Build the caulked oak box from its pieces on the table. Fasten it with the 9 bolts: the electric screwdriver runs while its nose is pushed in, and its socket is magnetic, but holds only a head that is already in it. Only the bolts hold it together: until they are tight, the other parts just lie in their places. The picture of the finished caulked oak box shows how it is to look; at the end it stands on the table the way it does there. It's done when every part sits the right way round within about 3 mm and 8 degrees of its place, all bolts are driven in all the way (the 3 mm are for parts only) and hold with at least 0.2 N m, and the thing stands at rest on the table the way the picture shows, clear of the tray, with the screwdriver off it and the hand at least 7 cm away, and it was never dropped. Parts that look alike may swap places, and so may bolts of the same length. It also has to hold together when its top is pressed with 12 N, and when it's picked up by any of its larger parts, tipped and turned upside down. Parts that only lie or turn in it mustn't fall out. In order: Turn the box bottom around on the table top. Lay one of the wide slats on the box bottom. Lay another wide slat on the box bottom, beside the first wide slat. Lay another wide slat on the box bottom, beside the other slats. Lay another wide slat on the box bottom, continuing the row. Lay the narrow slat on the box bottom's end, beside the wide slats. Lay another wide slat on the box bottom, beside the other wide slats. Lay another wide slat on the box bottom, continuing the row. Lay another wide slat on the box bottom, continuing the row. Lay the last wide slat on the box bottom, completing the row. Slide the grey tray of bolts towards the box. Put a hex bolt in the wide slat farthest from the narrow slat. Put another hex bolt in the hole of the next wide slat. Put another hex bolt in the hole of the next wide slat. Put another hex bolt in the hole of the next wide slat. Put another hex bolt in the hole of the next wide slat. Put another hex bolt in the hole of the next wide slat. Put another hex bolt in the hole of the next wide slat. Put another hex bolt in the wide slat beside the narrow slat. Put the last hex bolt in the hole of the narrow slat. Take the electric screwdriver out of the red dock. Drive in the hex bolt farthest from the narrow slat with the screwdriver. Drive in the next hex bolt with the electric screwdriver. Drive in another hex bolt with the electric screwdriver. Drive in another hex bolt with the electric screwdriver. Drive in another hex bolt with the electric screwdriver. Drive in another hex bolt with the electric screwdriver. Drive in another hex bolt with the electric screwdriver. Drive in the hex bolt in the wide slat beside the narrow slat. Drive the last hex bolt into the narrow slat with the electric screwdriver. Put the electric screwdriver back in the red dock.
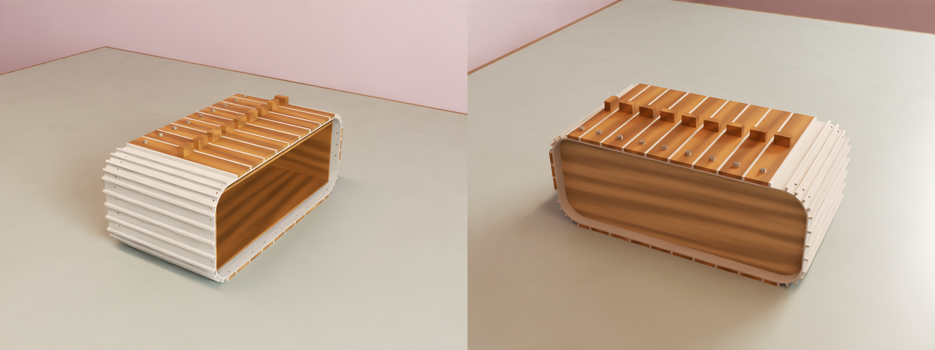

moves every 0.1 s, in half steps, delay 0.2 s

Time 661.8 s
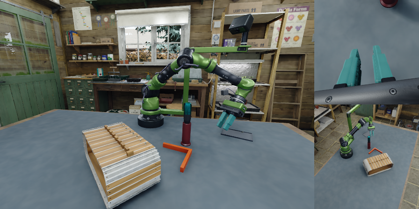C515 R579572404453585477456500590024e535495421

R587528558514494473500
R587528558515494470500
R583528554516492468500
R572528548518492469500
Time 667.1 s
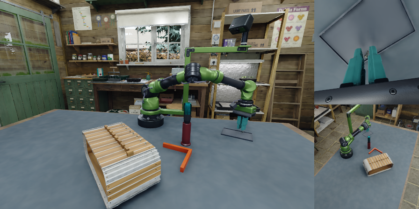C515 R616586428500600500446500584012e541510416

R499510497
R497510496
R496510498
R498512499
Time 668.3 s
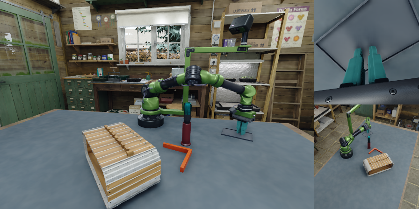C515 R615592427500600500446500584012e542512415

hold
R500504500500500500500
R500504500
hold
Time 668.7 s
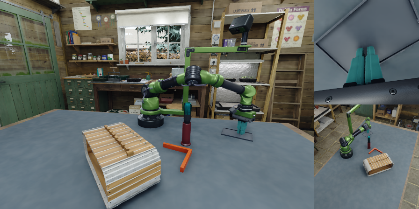C515 R616592427500600500447500585002e542512415

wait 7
R498502499
R496500498
R493498492
R491496486
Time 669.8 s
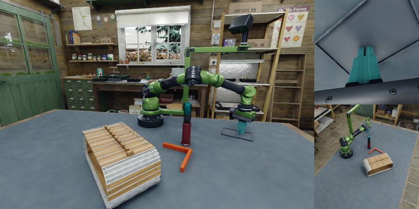C515 R615592427500600500447500585002e541512415

R490496484
R489498483
R489500483
R489500483e487504486
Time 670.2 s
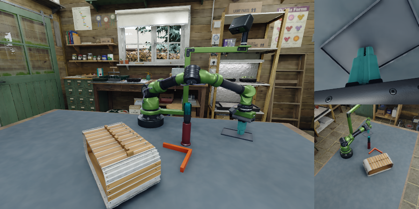C515 R613591424500600500447500585002e539511413

R489500481
R492502485
R496504491
R496504495500500500515
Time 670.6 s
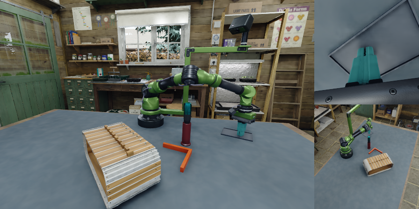C515 R611591420500600500447500585002e537512411

R498504499500500500511
hold
R500502500
hold
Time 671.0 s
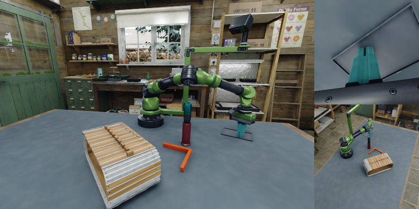C515 R610591419500600500447500585005e536512411

hold
hold
hold
hold
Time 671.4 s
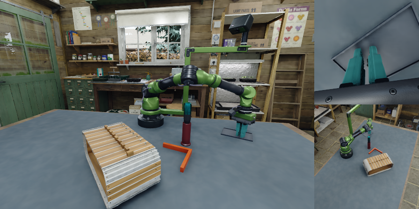C515 R610592419500600500447500585013e536512411

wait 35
R499498502
R501494503500502500500
R501490503500510500500
R501488503499520502500
R502490501499534502500
R501492498499546502500
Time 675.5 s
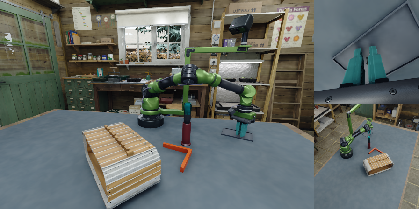C515 R610590420500600500454500589013e536511411

R500496500498554504500
R502498501500560504500e509504505
R504498502501562503500
R504498502501562503511
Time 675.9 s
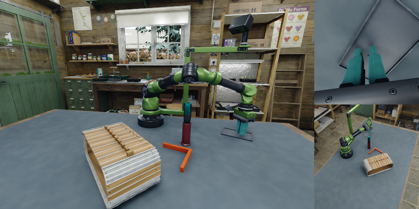C515 R611589420497600500492500600013e538510413

R504496505500560504500
R504498505500560504500
R504498506501562503500e504506500
R503498504503562504500
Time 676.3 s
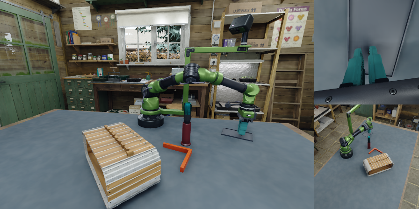C515 R612588421495600502539500592024e540510415

R504498502503562504500
R504498505504562502500
R506498505502560501500
R507498504502560501500e497504496
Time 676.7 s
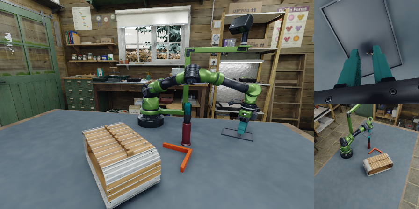C515 R612588422495600507577500564024e540511415

R507496504504562502500
R507498504504562502500
R507498504504562500500
R506498505504562500500
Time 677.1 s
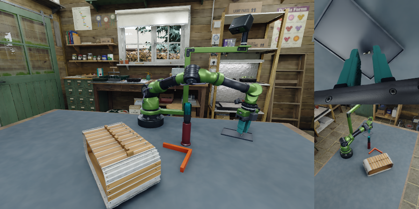C515 R614587423497599511598500521024e540511414

R507496504504562500500e489500490
R505496503503562499500
R504498500503562499500
R504498500504562497500
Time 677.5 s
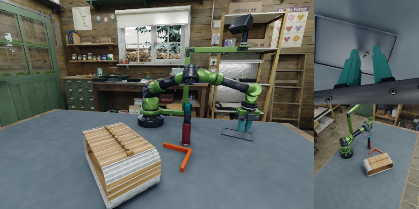C515 R615586424504599514596500474024e538511413

R504500500504560497500e487494491
R504500500504560497500
R504498500504554497500
R503498499501546498500
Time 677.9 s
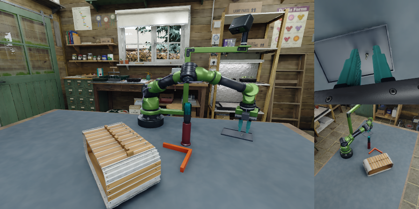C515 R616586423512598513574500433024e535508411

R501498498501532498500
R500500500501520498500
hold
R500500500
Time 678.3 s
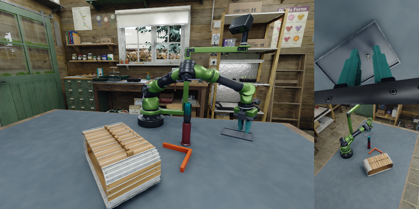C515 R617586423516598510554500416024e534506412

hold
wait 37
R500500500502500501489
R502502501502502501500
R502506501
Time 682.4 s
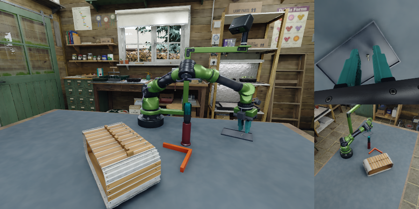C515 R617586423516598510554500416024e534506412

R501508498500504500500
R501510498500504500500
R500512500500504500500
R499512502
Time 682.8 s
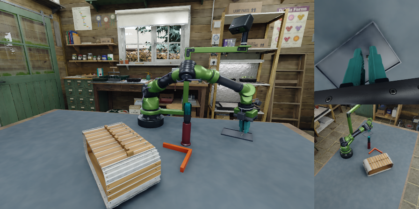C515 R617587423516598510551501414013e534507412

R499510502500502500500
R499510502e502510496
R500510500
R501508498
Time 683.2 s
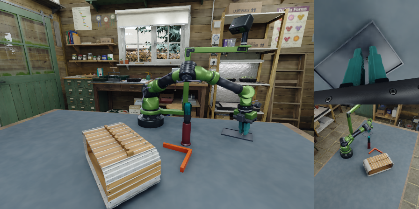C515 R617590423516598510550500413013e535508411

R500504500
R501504503
hold
hold
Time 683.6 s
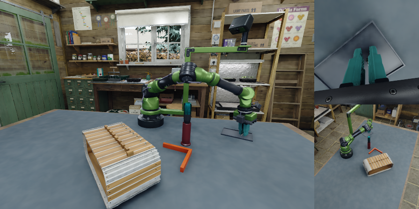C515 R617591423516598510550500413013e535509411

R500504500500500500487
hold
hold
hold
R499504502
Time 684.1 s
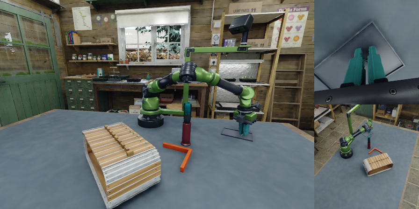C515 R617591423516598509550500413006e535509411

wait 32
R499500502
R499496502
R498486499500496500500
R496476498500488500500
R490472497503476499500
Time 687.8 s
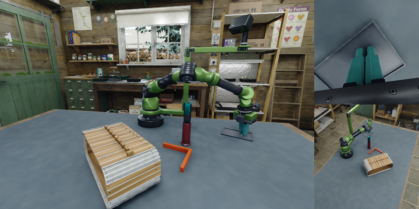C515 R617590424516598510551500414006e534508411

R485472494504464497500
R477478493504454497500
R470482493505444496500e474506480
R464488491506440496500
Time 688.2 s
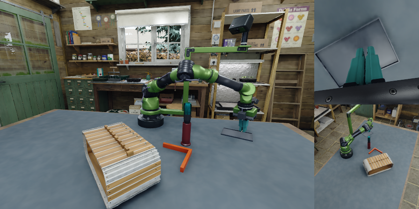C515 R613584422514598516571501430006e531506409

R457492487506440496500
R450490483508438497500
R442488477510438498500e468508479
R436488472510440498500
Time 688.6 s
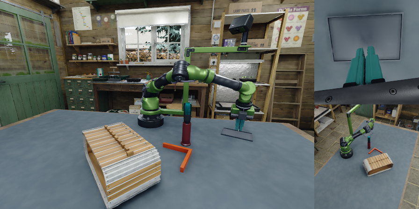C515 R604581420508596526595501470006e524507405

R431492469512440499500
R425494466513438502500
R421494462513438505500
R416492457513440505500e479496494
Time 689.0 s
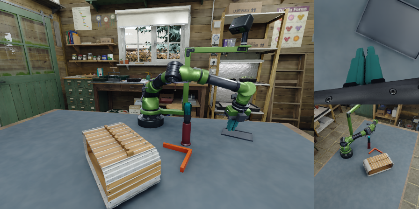C515 R589579413494594535599500516006e517508401

R414488454514442507500
R411488450515444510500
R410486447514444512500
R407484441513446514500
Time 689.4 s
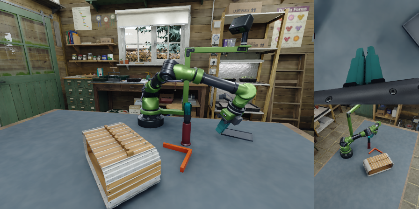C515 R569577403474589538582500557006e512506400

R406482438512450515500e497480510
R408478435511452519500
R410474429510454521500
R410472429511456523500
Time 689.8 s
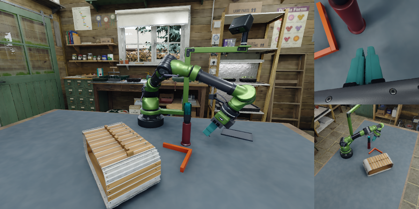C515 R549573389451581532555500584006e511501403

R410472429509458522500
R412470430507460526500
R413468433505460530500e502486510
R416466432504462531500
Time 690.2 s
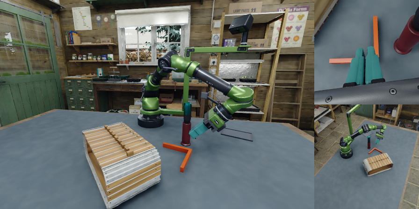C515 R529567374430568519526500597006e513496406

R418462431501464532500
R421460430500464536500
R423460431499466542500
R428464434496470547500
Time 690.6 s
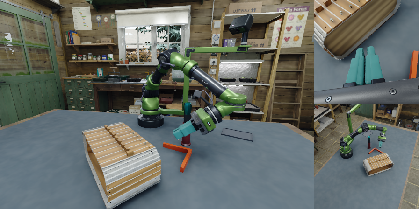C515 R511559359413548499499500600006e513493408

R434470439492472550500
R449480451491476545500e509518491
R463494463492482538500
R474502476493488528500
